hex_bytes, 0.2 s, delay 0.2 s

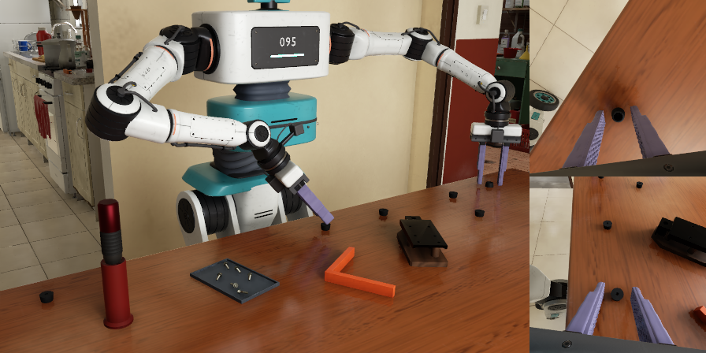R 133 439 1165, 62 76 19, 30 0 -96, 44. L 660 461 1497, 1 100 0, 97 -1 -25, 44. Base. Camera 480, 0 29 96, 100 0 0

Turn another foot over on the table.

7C57FB858800800800A73800800800800800800A80800800800
